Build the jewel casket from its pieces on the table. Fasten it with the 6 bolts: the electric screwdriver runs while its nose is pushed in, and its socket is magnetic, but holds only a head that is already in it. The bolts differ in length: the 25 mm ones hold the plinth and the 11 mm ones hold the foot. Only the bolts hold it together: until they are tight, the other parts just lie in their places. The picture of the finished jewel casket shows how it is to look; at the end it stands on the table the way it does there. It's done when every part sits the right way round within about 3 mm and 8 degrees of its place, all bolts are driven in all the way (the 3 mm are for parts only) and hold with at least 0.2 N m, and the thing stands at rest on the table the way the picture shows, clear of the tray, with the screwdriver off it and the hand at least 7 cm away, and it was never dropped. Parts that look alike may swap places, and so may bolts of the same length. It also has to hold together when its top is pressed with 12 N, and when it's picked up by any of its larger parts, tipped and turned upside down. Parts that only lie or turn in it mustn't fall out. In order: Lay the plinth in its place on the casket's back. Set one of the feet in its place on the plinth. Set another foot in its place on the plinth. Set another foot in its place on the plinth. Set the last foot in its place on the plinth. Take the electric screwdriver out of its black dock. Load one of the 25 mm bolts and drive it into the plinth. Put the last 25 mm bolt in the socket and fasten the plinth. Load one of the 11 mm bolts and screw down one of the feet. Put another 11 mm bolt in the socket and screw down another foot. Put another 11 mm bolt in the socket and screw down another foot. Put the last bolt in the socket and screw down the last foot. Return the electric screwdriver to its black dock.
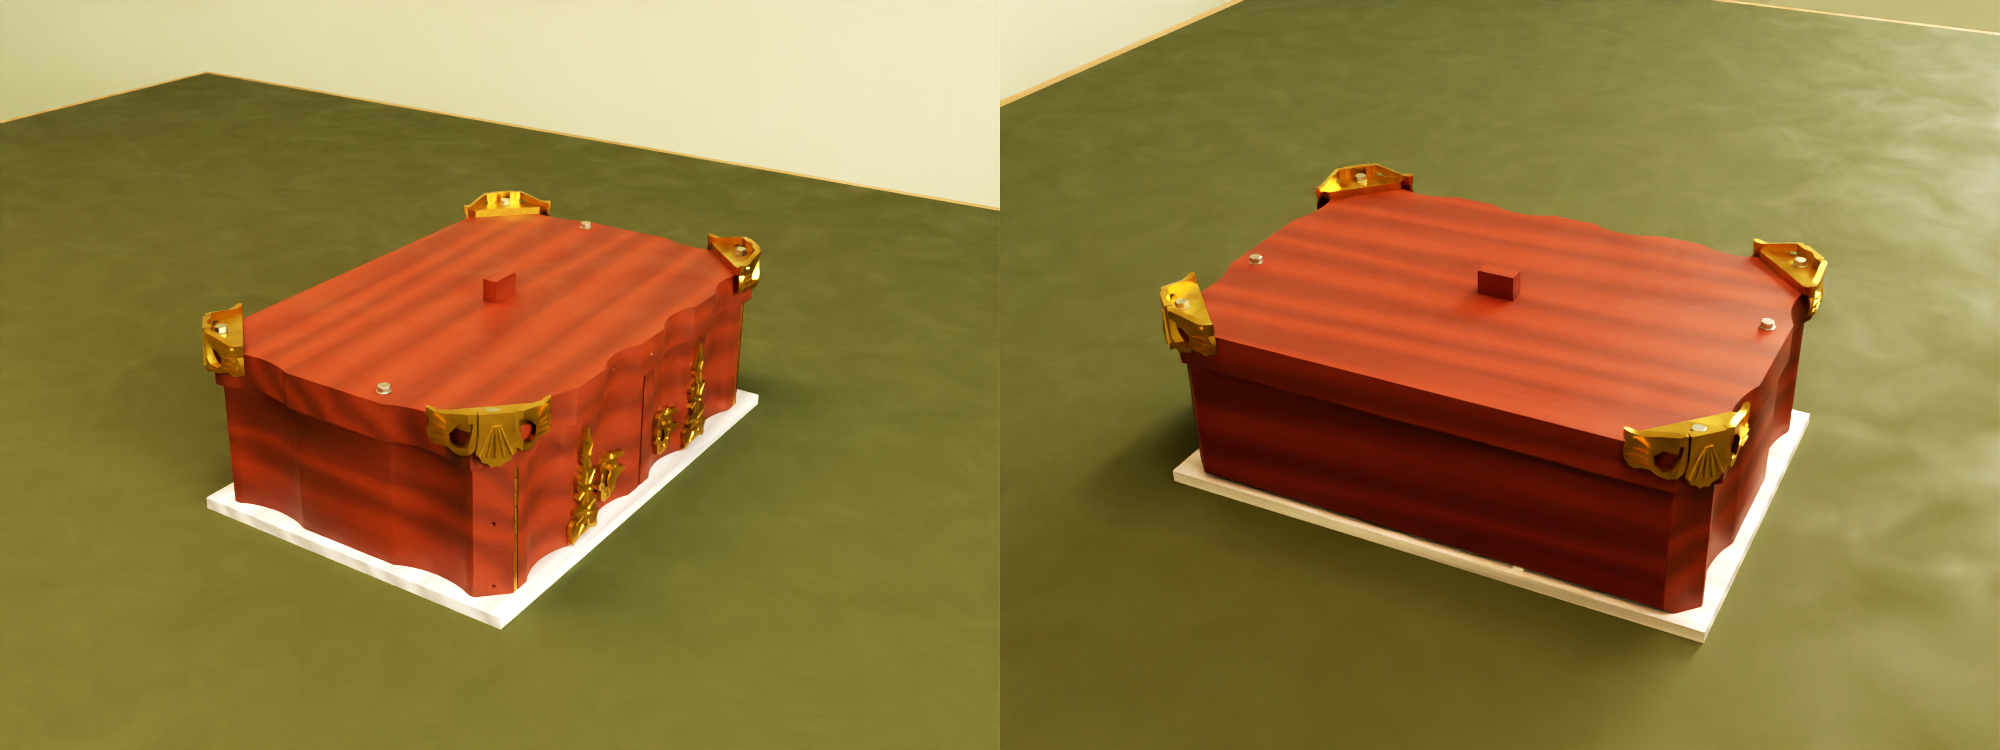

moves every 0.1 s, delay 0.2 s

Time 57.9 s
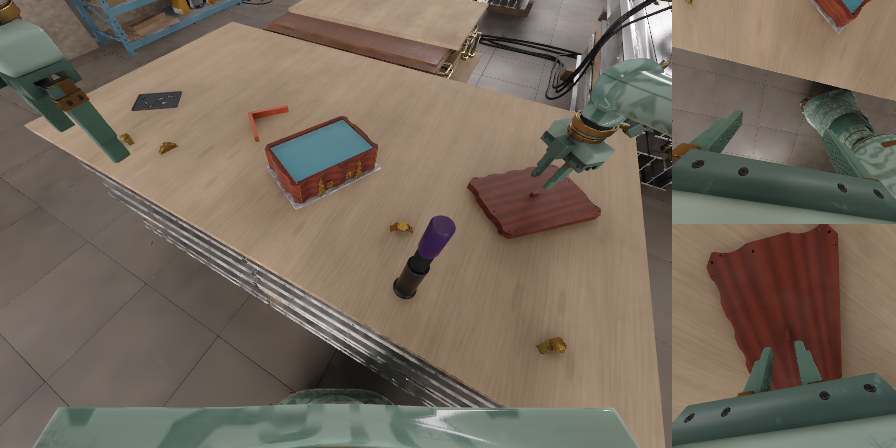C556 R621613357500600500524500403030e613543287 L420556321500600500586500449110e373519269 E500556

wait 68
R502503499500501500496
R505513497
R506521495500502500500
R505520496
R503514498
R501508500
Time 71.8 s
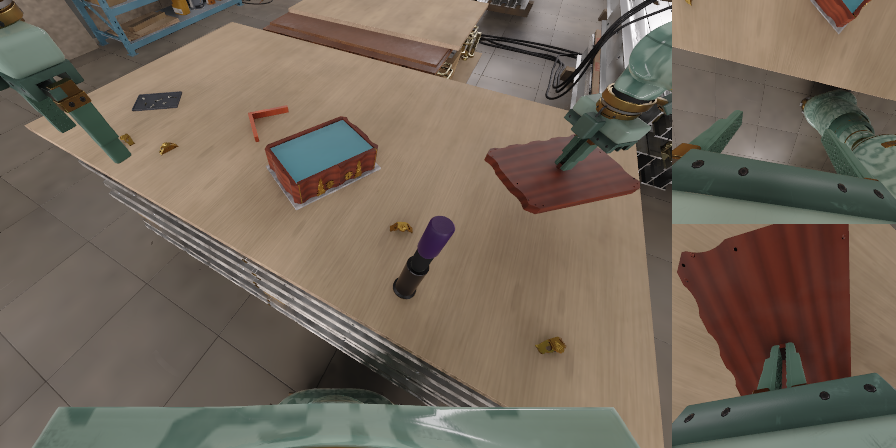C556 R623598355500600501522501402007e617537284 L420557321500600500586500449110e373519269 E500556

hold
hold
hold
hold
hold
R500497499
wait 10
B502504498
B506512494
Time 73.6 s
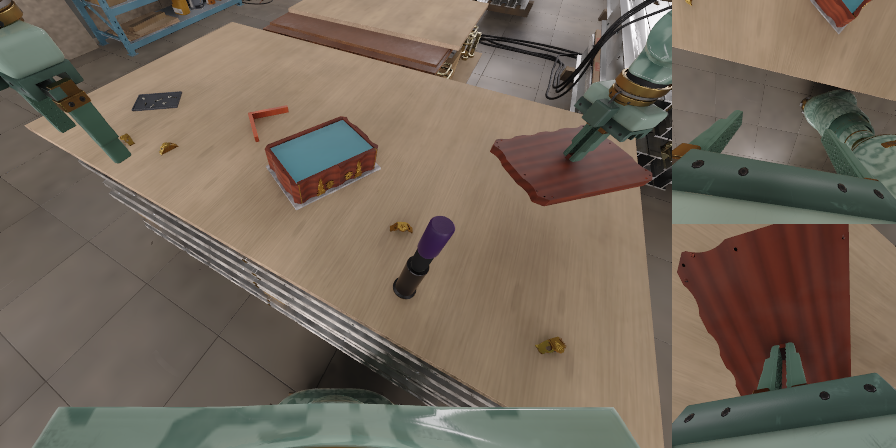C556 R624593356500600501522501402007e617534283 L420557321500600500586500449110e373519269 E500556

B511520490
B515527487
B518532484
B520536481
B521539480
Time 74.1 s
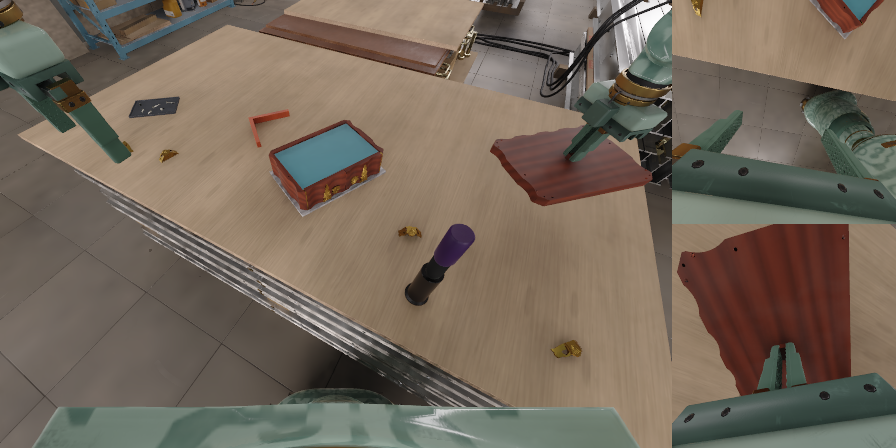C556 R624593356500600501522501402007e617534283 L420557321500600500586500449110e373519269 E500556

B521539481
B520536482
B518532484
B515526487
B510519491
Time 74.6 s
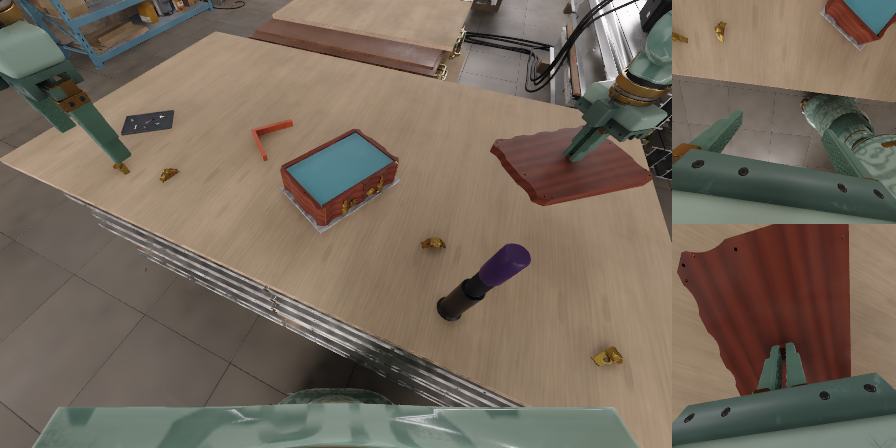C556 R624593355500600501522501402007e618534283 L420557321500600500586500449110e375519267 E500556

B505511495
B503506497
B505513494
B509526488
B514539482
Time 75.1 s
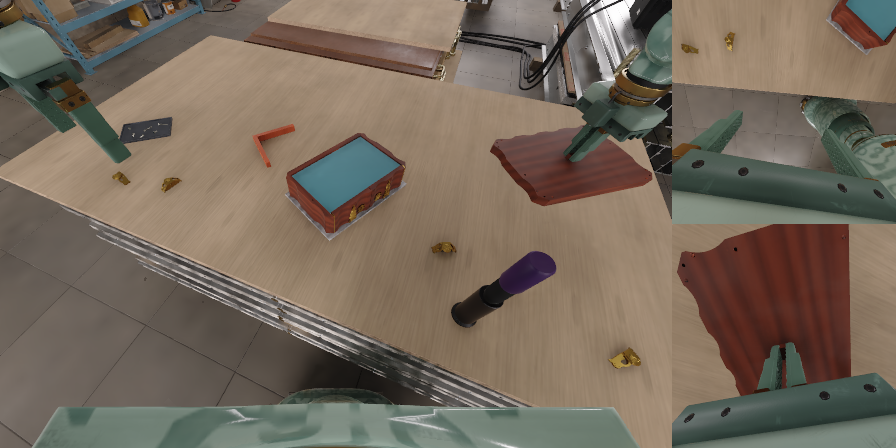C556 R623593356500600501522501402007e617534284 L420556321499600500586500449110e373519268 E500556

B517548478
B518552476
B519552476
B518548478
B515541481
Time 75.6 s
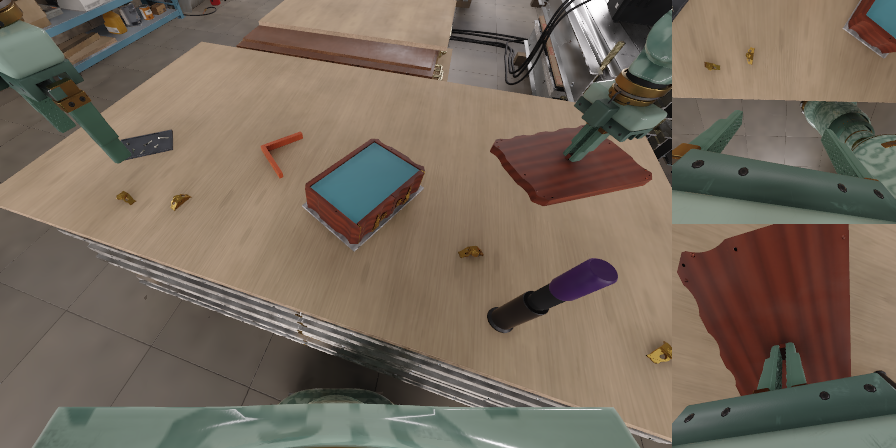C556 R624593356500600501522501402007e619534284 L420557321500600500586500449110e376519266 E500556

B510531486
B505517493
hold
hold
hold
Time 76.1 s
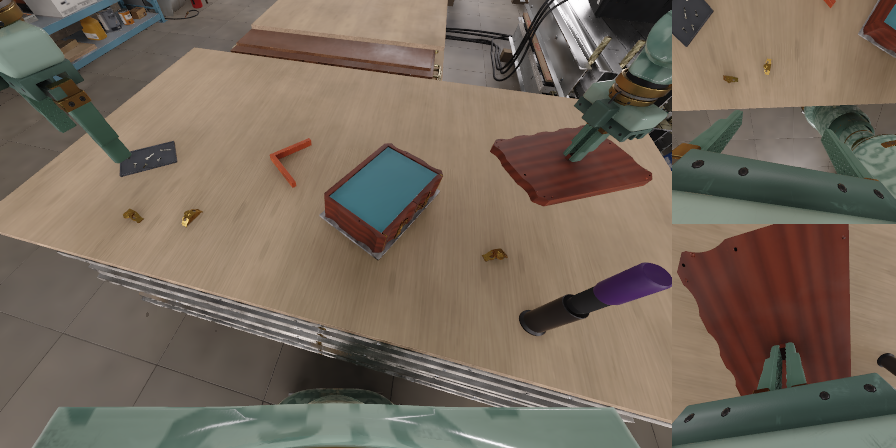C556 R624593355501600501522501402007e618534283 L420557321500600500586500449110e374519268 E500556

hold
hold
hold
hold
hold
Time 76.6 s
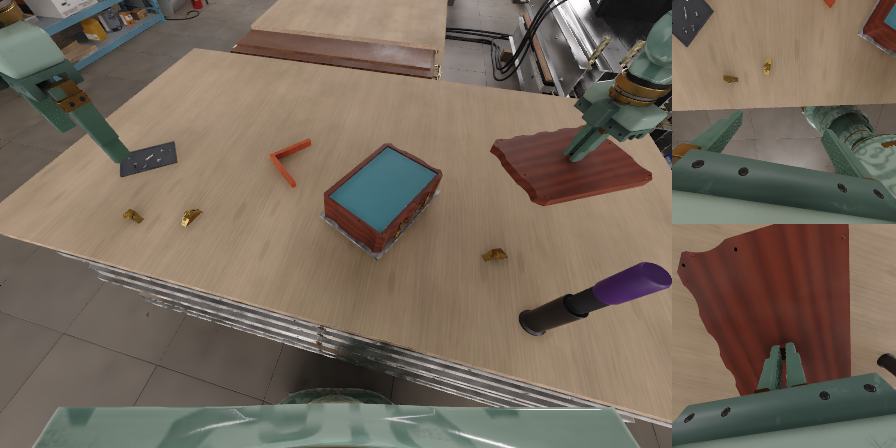C556 R624593356500600501522501402007e617534283 L420557321500600500586500449110e373519269 E500556

hold
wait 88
R499497499500499500500
R491497499500490500500
R481497499500480500500
R476496499500475500500
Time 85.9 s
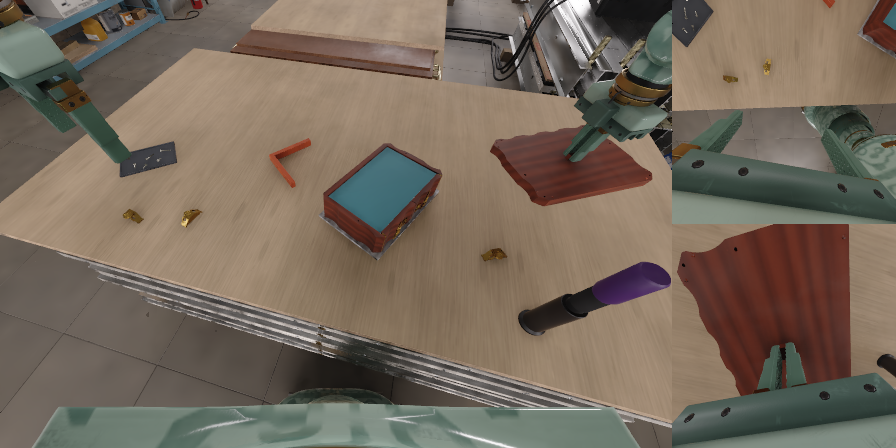C556 R623593355500600501525500403007e617534283 L420557321500600500586500449110e373519269 E500556

R474496498500474500500
R474496498500474500500
R474497498500474500500
R474497500500475500500
R475498501500475500500
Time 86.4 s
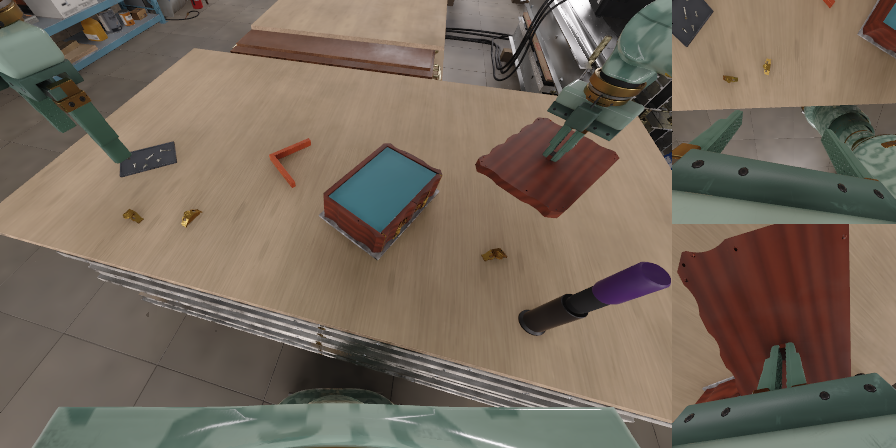C556 R611593355500600501564500423007e617535283 L420557321500600500586500449110e373519269 E500556

R476498499500475500500
R474498498500474501500
R474498498500474501500
R474497499500474500500
R475496499500475500500
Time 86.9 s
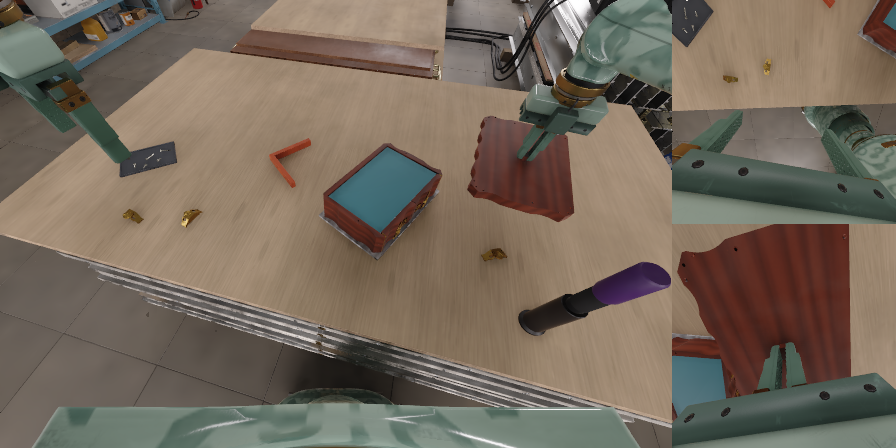C556 R597593355500600501593500464007e615536285 L420557321500600500586500449110e373519269 E500556

R474496500500475500500e492499507
R474496500500475500500
R473497499500475500500
R473497499500475500500
R474497498500474500500
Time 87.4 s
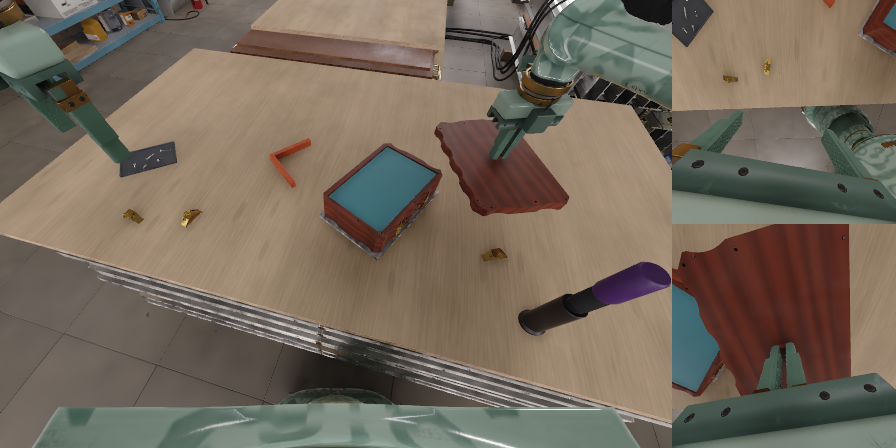C556 R583592355500600500599500515007e611537289 L420557321500600500586500449110e373519269 E500556

R475497498501474500500
R475497498501475500500
R475497499500475500500
R474496500500474500500
R475496500500474500500
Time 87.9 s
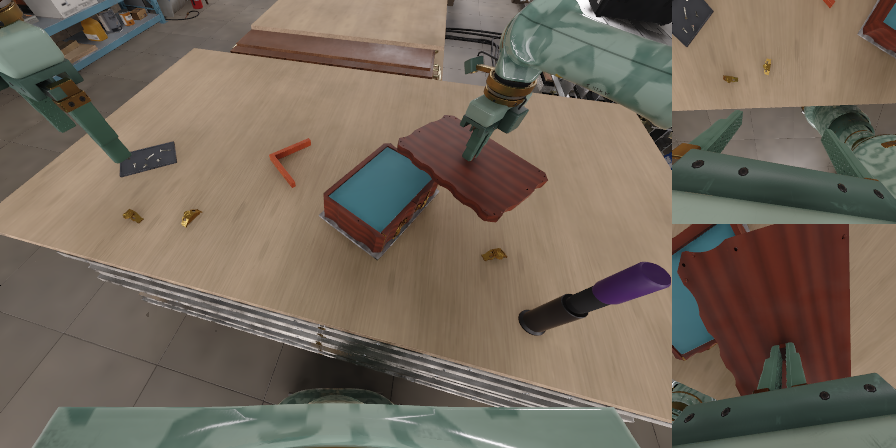C556 R569592355500600500579500561007e606539293 L420557321500600500586500449110e373519269 E500556

R476497500500475500500
R475497500500475500500
R473496499500474500500
R473496499500474500500
R475496499500475500500
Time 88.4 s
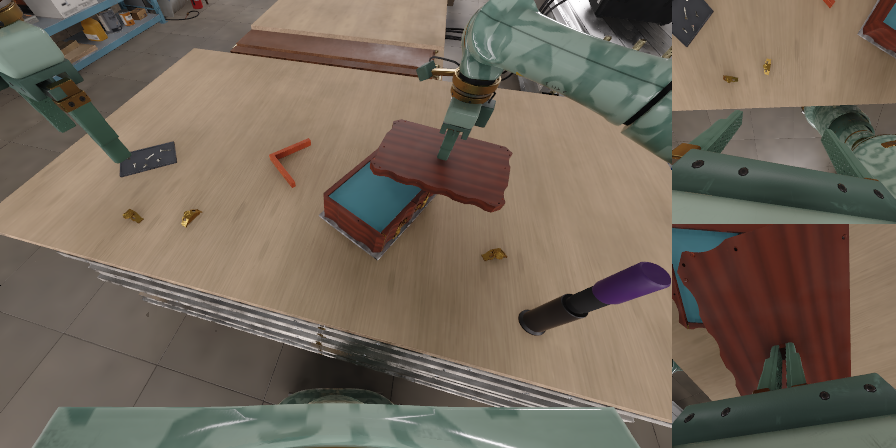C556 R555592356500600500539500592007e598541298 L420557321500600500586500449110e373519269 E500556

R475496499501475500500
R475497500501475501500
R475498500500474500500
R475498499500474500500
R475498498500475500500
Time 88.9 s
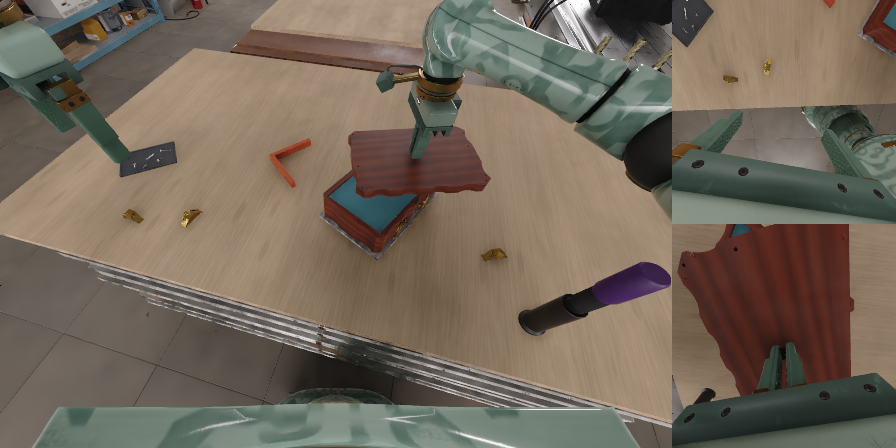C556 R540591356500600500488500599007e588543302 L420557321500600500586500449110e373519269 E500556

R477499498500475500500
R482507498501475500500
R489514498501477500500
R496516499500483500500
R499514499500490500500
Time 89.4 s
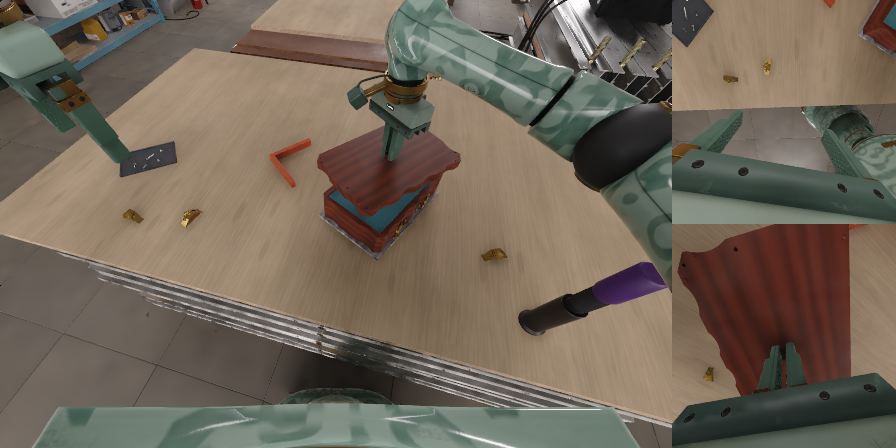C556 R527594356500600500438500578007e578549305 L420557321500600500586500449110e374519269 E500556

R500509499500495500500
R501505498
R501502498500499500500
R501500499
R501499499500499500500
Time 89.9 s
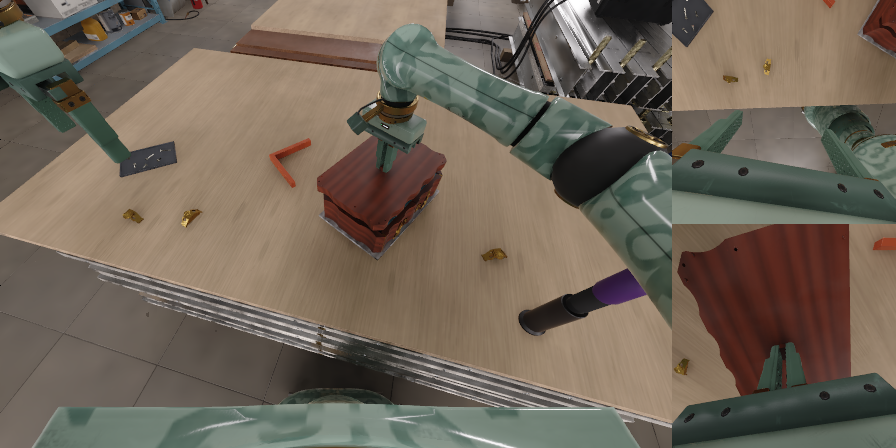C556 R526601355501600499427501568007e577553304 L420557321500600500586500449110e373519269 E500556

R500498499
hold
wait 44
R500498499
R501500499501500501500
R502501499
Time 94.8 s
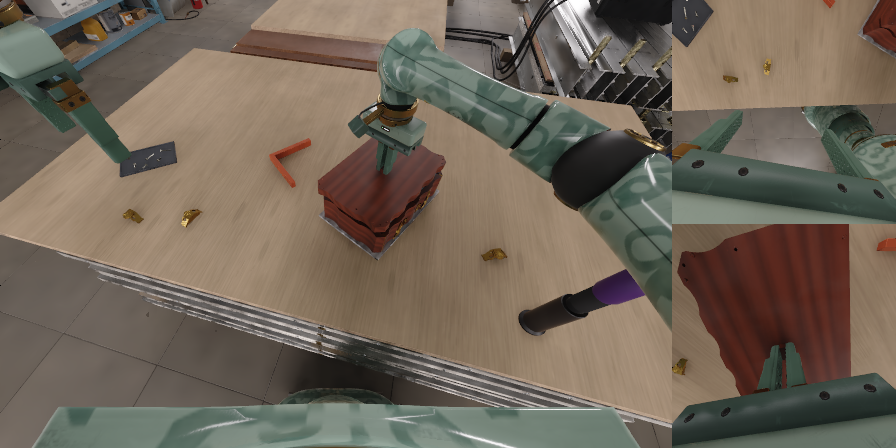C556 R527602355501600499426501567007e577553304 L420557321500600500586500449110e373519269 E500556

R502501498500500501500
R501501497500500501500
R501501497500500501500
R502501498500500501500
R501500499
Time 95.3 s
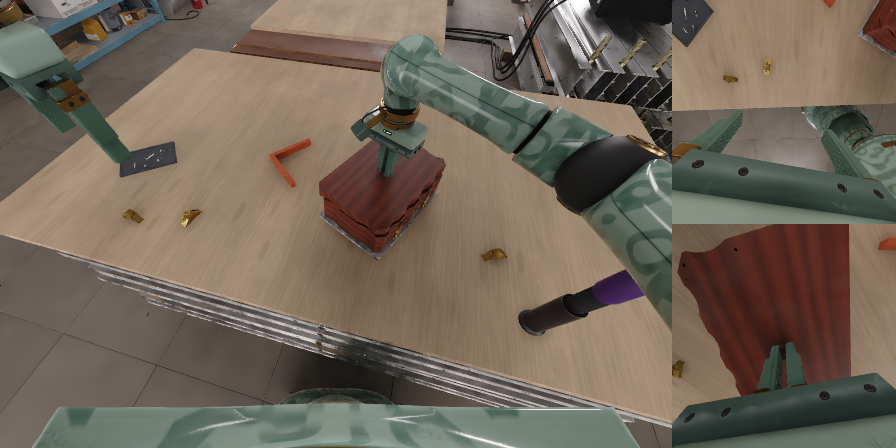C556 R527604355499600500426499567007e579555303 L420557321500600500586500449110e373519269 E500556

R500500499
R500500499
R501500499
R501500499
hold
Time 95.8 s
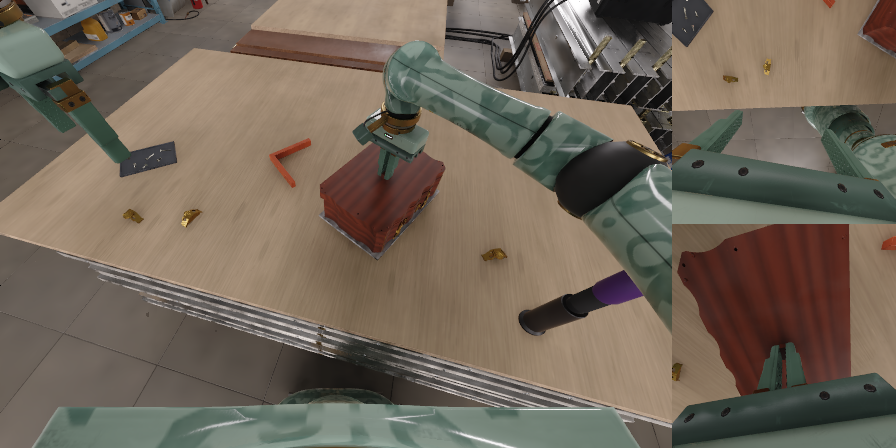C556 R528605354498600500426499567007e579556302 L420557321500600500586500449110e373519269 E500556

R501498500
R501498501
R501498501
hold
R502497500
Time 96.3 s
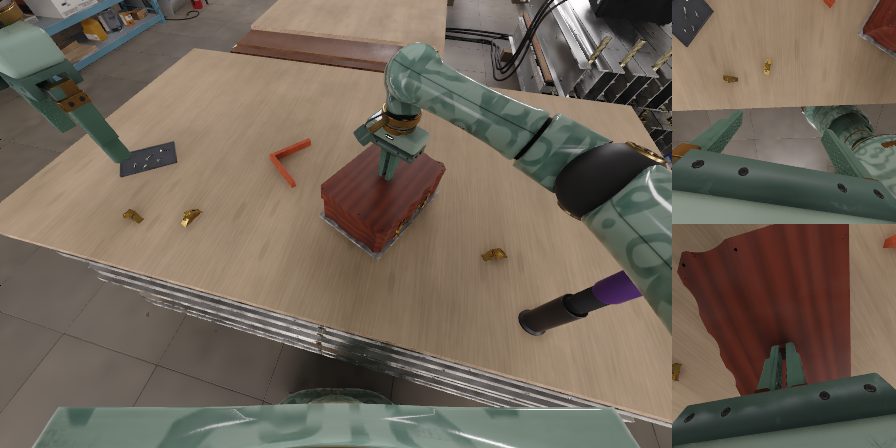C556 R528606355498600500426499567007e579556302 L420557321500600500586500449110e373519269 E500556

R502498501501500500500
hold
R502499500
R502499500501500500500
hold
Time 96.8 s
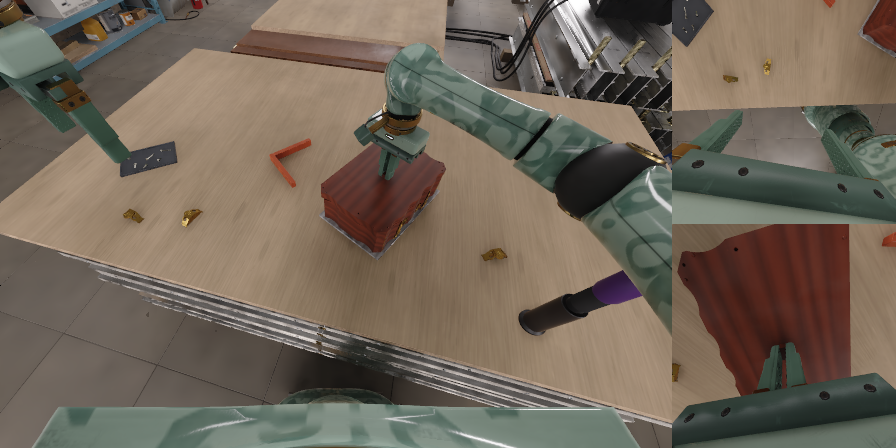C556 R528606355498600501426498568007e580557302 L420557321500600500586500449110e373519269 E500556

R503498500501500499500
R504498499
R504498497
R504498497
R503498497
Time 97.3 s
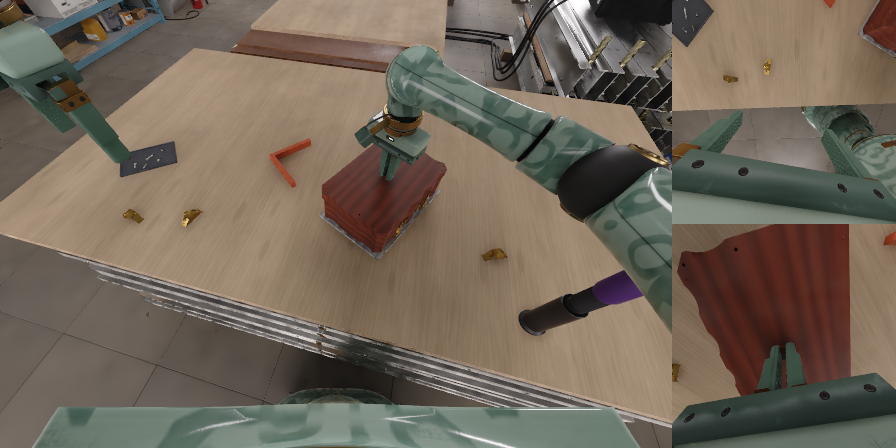C556 R529606354498600501426497568007e581557302 L420557321500600500586500449110e374519269 E500556

R504499497
R504500497
R504500498499500499500
R503501498499500498500
R502501498499500498500
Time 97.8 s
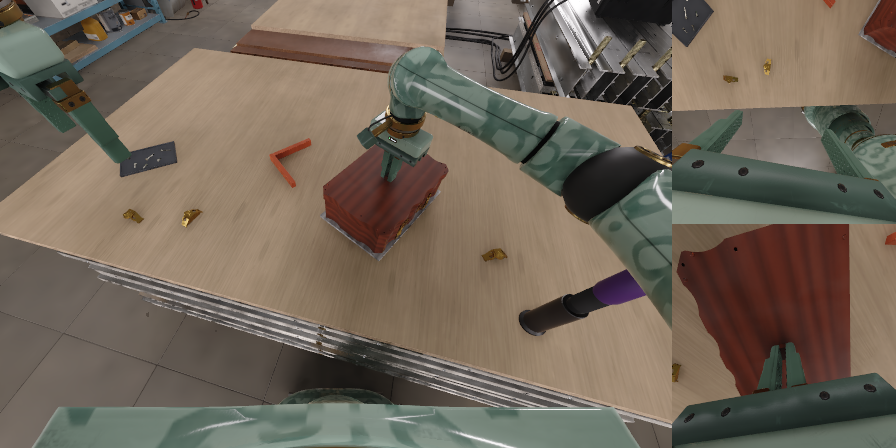C556 R530606354498600502426497568007e582557301 L420557321500600500586500449110e374519269 E500556

hold
R502500498499500499500
R502500499
R501500499
R500500500
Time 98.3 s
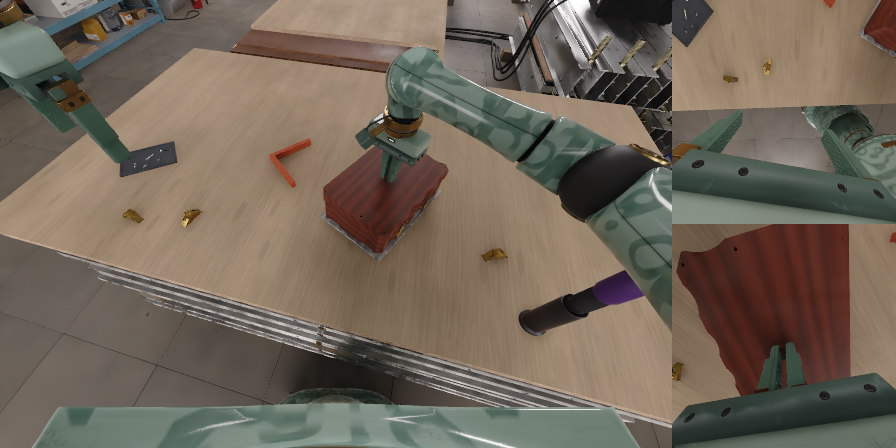C556 R529607354499600500426499568007e581557302 L420557321500600500586500449110e374519269 E500556

R499500500
hold
hold
hold
hold
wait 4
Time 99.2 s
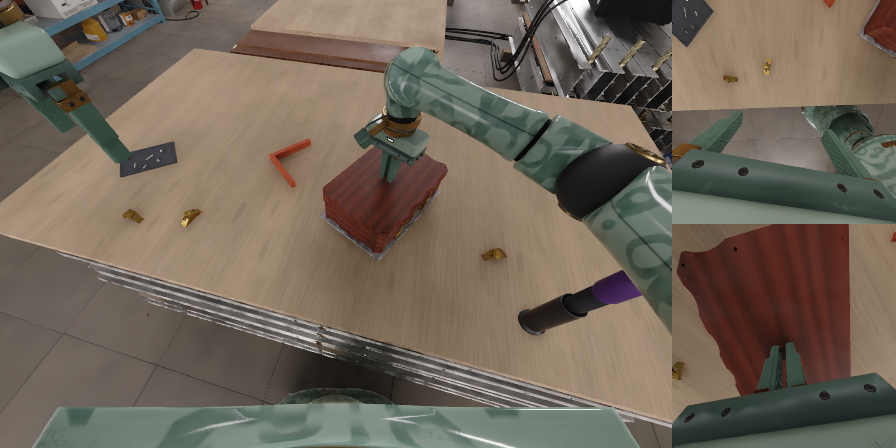C556 R529607354500600500426500568007e580557302 L420557321500600500586500449110e373519269 E500556

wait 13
R498500500
R491500495
R481499490
R473499485
R471499484
R473499484
R474499485
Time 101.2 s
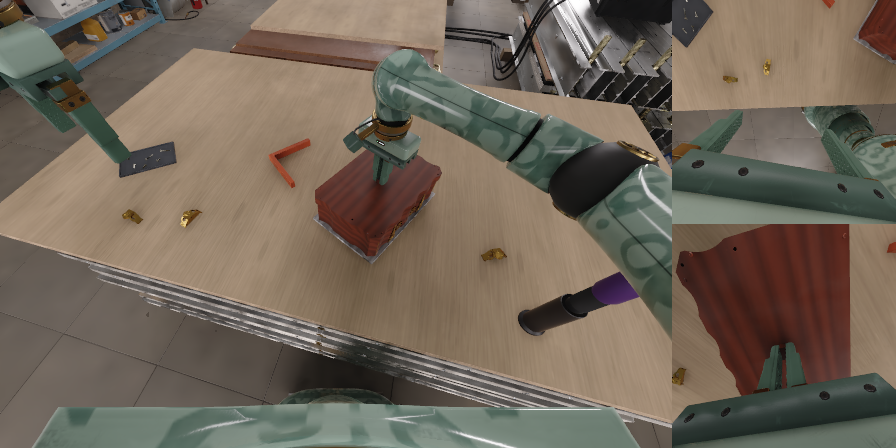C556 R522607351501600500427500568007e576557303 L420557321500600500586500449110e373519268 E500556

R473499484
R473499484
R473499484
R474499484
R473499484
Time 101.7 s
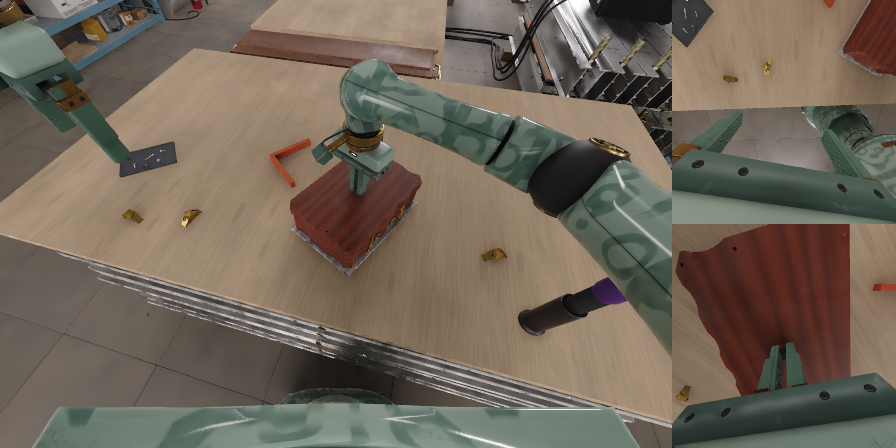C556 R511607344501600501427500568007e571556304 L420557321500600500586500449110e373519269 E500556

R474499484499499501500
R478499486
R482499489
R487499492
R490499494
